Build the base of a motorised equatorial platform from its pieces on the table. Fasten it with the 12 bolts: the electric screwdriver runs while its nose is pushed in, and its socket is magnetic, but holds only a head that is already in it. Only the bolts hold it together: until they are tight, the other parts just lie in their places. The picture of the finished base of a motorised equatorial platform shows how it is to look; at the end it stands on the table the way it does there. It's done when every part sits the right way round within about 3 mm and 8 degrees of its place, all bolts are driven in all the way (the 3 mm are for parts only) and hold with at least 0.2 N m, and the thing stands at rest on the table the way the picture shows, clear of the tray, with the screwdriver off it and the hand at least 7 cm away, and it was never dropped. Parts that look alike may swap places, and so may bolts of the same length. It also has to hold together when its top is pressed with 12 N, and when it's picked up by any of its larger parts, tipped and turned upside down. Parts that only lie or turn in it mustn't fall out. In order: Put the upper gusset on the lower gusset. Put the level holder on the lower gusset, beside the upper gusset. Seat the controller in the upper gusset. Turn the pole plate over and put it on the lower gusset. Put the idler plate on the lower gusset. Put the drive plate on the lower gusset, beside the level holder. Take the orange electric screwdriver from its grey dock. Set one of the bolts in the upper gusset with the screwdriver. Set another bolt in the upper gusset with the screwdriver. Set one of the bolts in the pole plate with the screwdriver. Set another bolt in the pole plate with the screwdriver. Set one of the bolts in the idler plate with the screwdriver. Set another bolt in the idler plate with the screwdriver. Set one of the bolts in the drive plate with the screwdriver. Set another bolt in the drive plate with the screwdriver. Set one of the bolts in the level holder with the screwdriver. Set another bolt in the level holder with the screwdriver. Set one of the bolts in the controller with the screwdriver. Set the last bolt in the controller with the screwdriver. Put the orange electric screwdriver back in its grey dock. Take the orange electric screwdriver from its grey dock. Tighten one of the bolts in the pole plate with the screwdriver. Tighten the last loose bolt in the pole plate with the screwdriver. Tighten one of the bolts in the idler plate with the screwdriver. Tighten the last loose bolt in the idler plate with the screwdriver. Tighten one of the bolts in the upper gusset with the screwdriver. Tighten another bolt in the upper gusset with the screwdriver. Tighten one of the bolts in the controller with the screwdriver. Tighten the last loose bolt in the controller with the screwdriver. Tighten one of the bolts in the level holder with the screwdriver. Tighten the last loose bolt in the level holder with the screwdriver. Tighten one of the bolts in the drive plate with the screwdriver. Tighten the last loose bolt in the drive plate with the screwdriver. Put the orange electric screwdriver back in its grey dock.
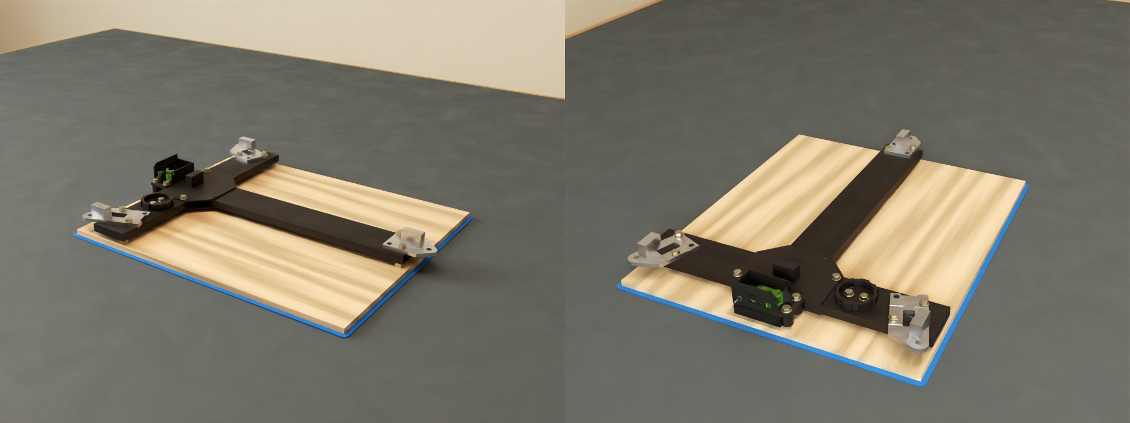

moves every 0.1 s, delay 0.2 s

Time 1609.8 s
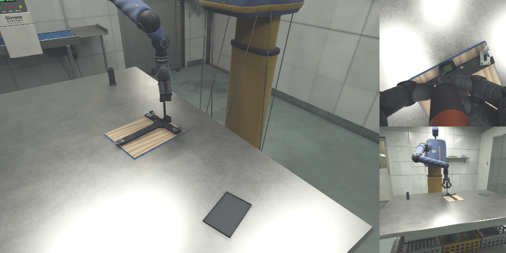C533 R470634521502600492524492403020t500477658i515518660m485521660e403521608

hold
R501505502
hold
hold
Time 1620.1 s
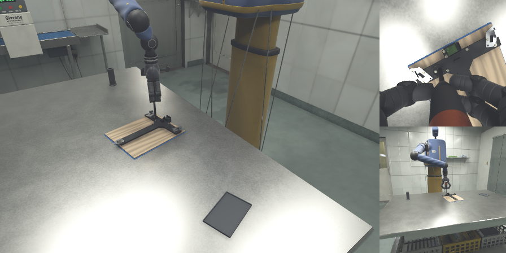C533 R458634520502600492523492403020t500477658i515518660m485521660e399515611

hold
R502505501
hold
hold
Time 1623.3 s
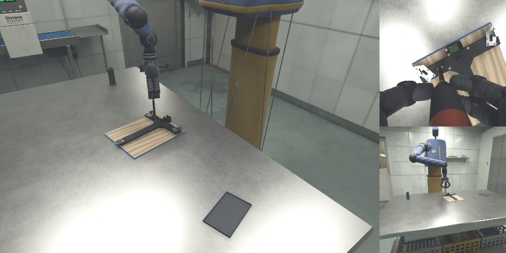C533 R456630522502600492523492403020t500477658i515518660m485521660e399520617

hold
hold
hold
hold
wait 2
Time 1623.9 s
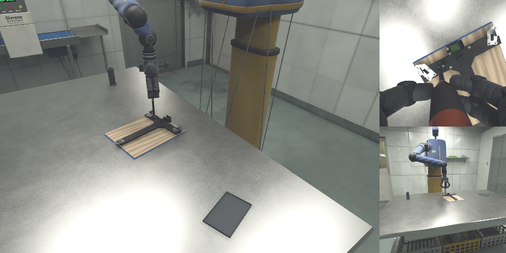C533 R456630523502600492523492403020t500477658i515518660m485521660e398519617

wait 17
R502500500
R502503499
R501504499
R501504499
R501505500
R501505500
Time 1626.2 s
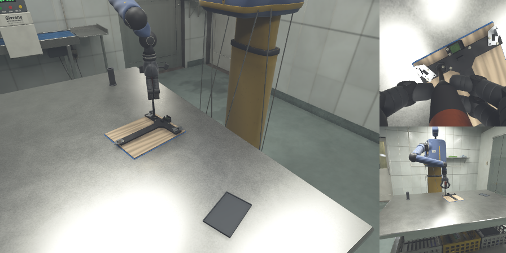C533 R456632522502600492523492403020t500477658i515518660m485521660e399520617

R501504500
hold
R502504501
R503505500
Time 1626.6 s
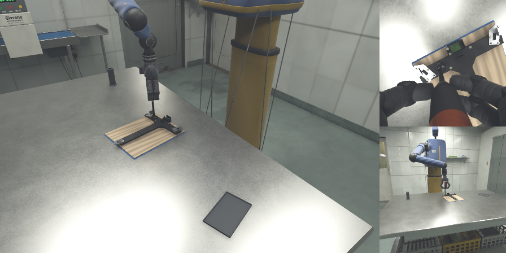C533 R456633522501600492523492403020t500477658i515518660m485521660e399520617

R503505500
hold
R502505500500500499500
hold
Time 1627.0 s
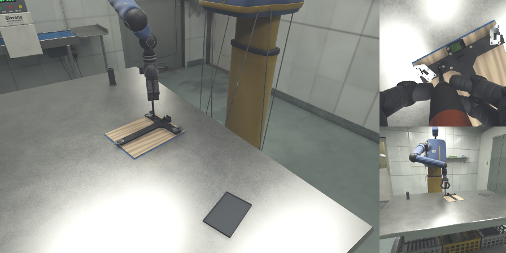C533 R456633522501600492523492403020t500477658i515518660m485521660e399520616

hold
R502504501
hold
R502505501
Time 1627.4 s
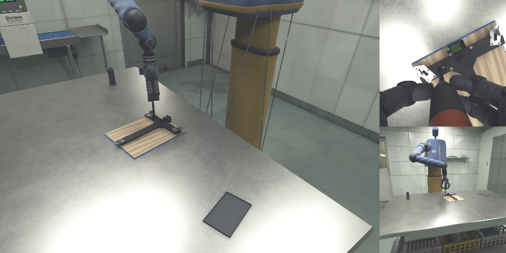C533 R456634522502600493523492403020t500477658i515518660m485521660e399521617

hold
hold
R501505500
hold
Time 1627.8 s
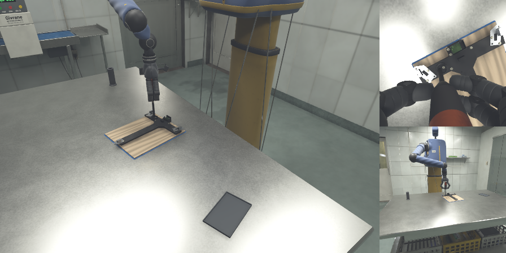C533 R456634522502600492523492403020t500477658i515518660m485521660e399521617

R502505500
hold
hold
hold
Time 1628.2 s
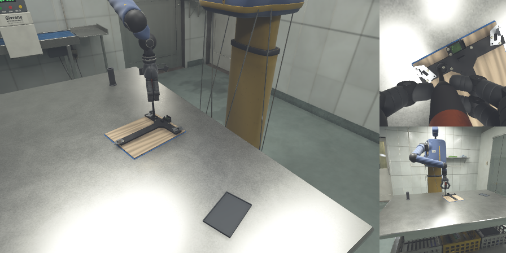C533 R456634522502600493523492403020t500477658i515518660m485521660e399521617

hold
Re521556526
R502505501
hold
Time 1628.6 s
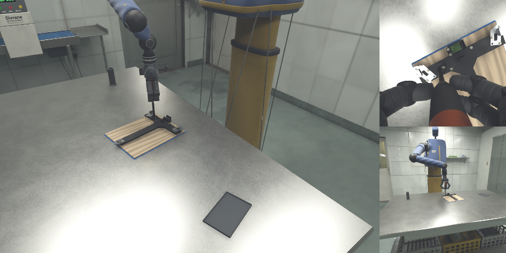C533 R456634522502600493523492403020t500477658i515518660m485521660e400521616

R502506501
R502506500
hold
hold
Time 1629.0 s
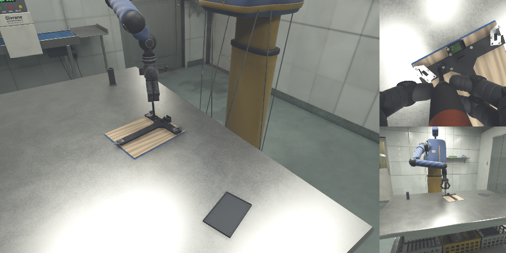C533 R456634522502600492523492403019t500477658i515518660m485521660e405534622

hold
hold
hold
hold
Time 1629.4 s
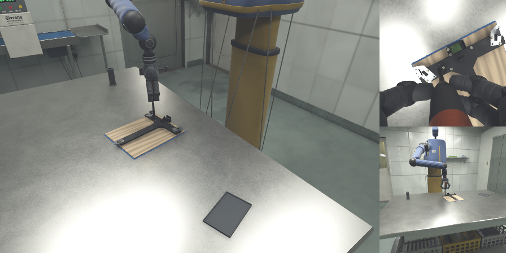C533 R456634522502600492524492403019t500477658i515518660m485520660e405534622

hold
Re506513506
hold
R502504501
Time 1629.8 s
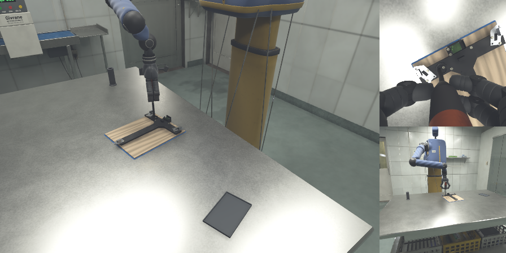C533 R456634522502600492523492403019t500477658i515518660m485520660e405534622

R502501500e497495500
R501496500e494487498
R501491500e492484497
R502489501e492484497
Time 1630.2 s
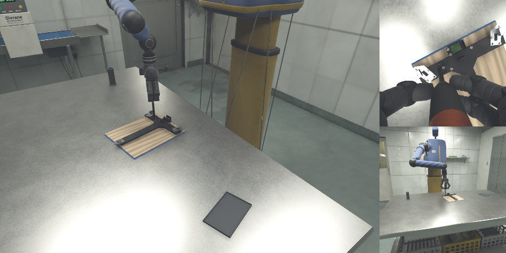C533 R456634522502600492523492403020t500477658i515518660m485520660e404534622

R502487501e492483497
R502488504e491481499
R500489508e489476501
R498492513e487474504
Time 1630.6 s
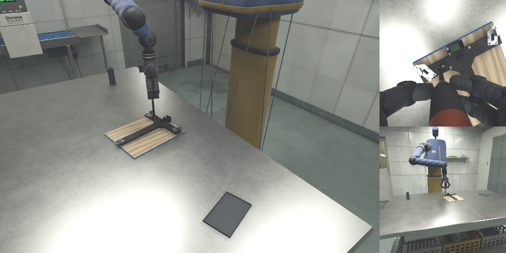C533 R456630523502600492523492403020t500477658i515518660m485521660e401527621

R496497515e488475507
R496502513e490480506
R497504507500500500500e494485502
R499504503
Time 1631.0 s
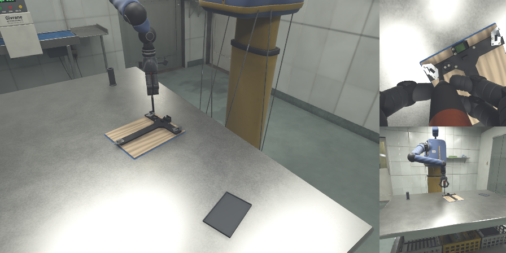C533 R455628528502600492523492403020t500477658i515518660m485521660e397518622

Re499496501
hold
hold
hold
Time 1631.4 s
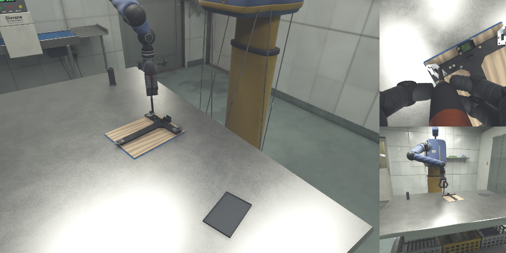C533 R454630529502600492523492403020t500477658i515518660m485521660e395514622

hold
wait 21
R501500500
R501502499
R501504499
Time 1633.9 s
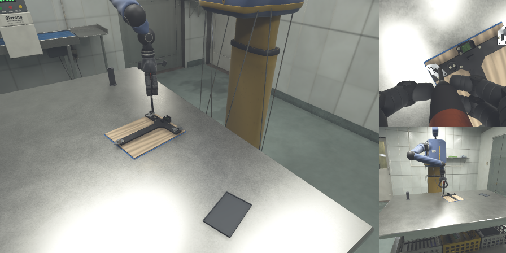C533 R454630530502600492523492403020t500477658i515518660m485521660e395514622

R501504500
R501505500
R501505500
hold
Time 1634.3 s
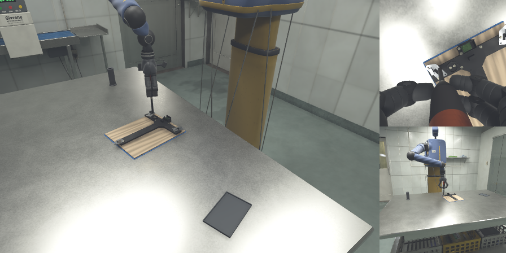C533 R454632529502600492523492403020t500477658i515518660m485521660e396515622

R502503500
R502504500
hold
R502504500
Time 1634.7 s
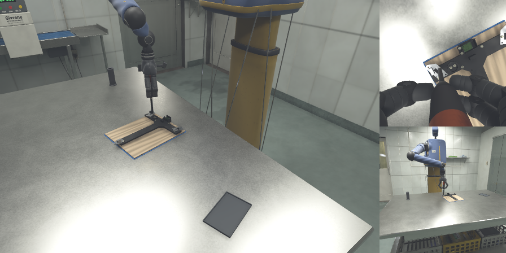C533 R453633529502600492523492403019t500477658i515518660m485521660e396515622

R502503500
R502504500
hold
R501504500
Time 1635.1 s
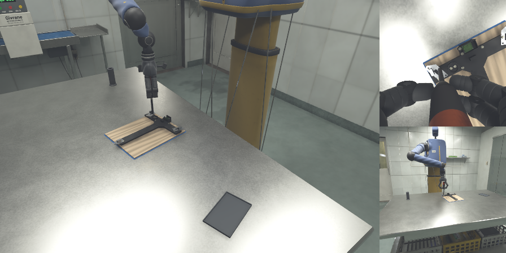C533 R454633529502600492523492403019t500477658i515518660m485521660e396516622

hold
R501505500
hold
hold
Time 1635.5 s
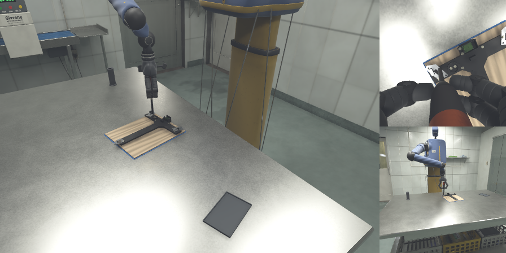C533 R454633529502600492523492403019t500477658i515518660m485521660e396516622

hold
hold
hold
hold
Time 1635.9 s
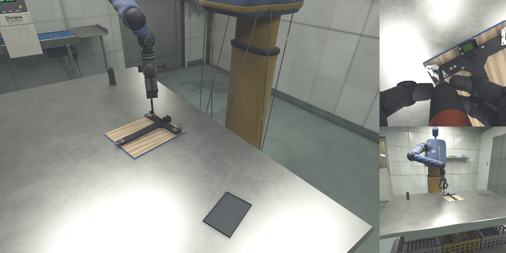C533 R454634529502600492523492403019t500477658i515518660m485521660e396516622

hold
R502504500
hold
Re522564529
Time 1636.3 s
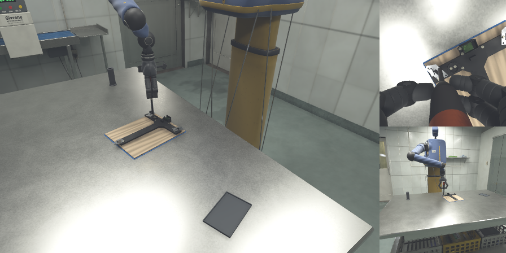C533 R454634529502600492523492403019t500477658i515518660m485521660e396516622

hold
R501504502
R501505501
hold
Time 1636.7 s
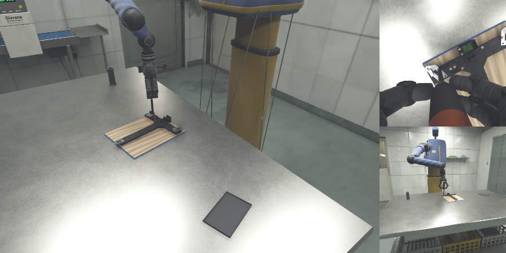C533 R454634529502600493523492403019t500477658i515518660m485520660e401531628

R502506500
hold
hold
R501505500
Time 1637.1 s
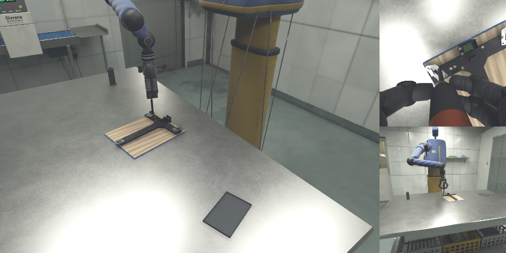C533 R454634529502600492523492403019t500477658i515518660m485520660e401531628

hold
hold
hold
Re507515508
